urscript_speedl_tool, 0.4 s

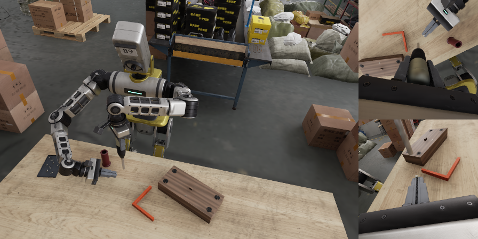R -246 940 677, 91 38 14, 12 8 -99, 2. L -197 733 681, 0 100 0, -57 0 83, 36. Base. Camera 1077, 5 65 76, 100 -7 0

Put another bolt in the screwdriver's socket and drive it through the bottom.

speedl(in_tool([0.054, 0.009, 0.057, 0.00, 0.07, -0.15]), a=5) # right
rq_move(255) # right
speedl(in_tool([0.000, 0.001, 0.001, 0.00, 0.00, 0.00]), a=5) # left
rq_move(196) # left
set_base([0.000, 0.000, 0.000])
